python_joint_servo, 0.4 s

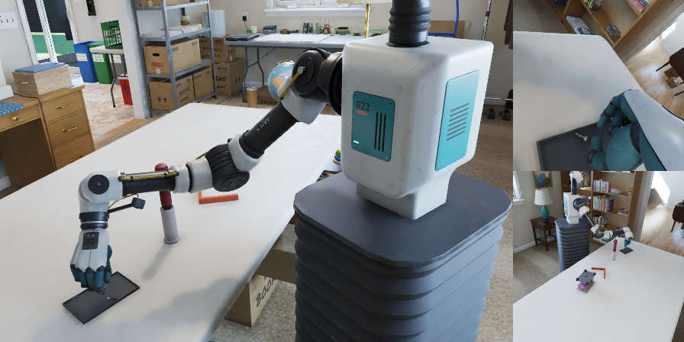R joints 23 37 75 69 -83 -66, 481 -403 42, 1 1 -100, 54 84 1, 4, tips 17 33 107, 18 61 108, 7 44 74, -10 40 66, -22 39 59. Torso joints 357. Base. Camera 627 427 682, -52 -74 -43, -80 59 -4
arm.servo_j([0.398, 0.644, 1.307, 1.199, -1.450, -1.157])
arm.gripper.move(0.004)
arm.move_thumb(0.017, 0.033, 0.107)
arm.move_index(0.018, 0.061, 0.108)
arm.move_middle(0.007, 0.044, 0.074)
arm.move_ring(-0.010, 0.040, 0.066)
arm.move_little(-0.022, 0.039, 0.059)
torso.move(0.357)
base.move(0.000, 0.000, 0.000)

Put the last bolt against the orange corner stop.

arm.servo_j([0.315, 0.626, 1.330, 1.163, -1.315, -1.061])
arm.gripper.move(0.003)
arm.move_thumb(0.017, 0.034, 0.106)
arm.move_index(0.018, 0.060, 0.108)
arm.move_middle(0.007, 0.044, 0.075)
arm.move_little(-0.021, 0.039, 0.059)
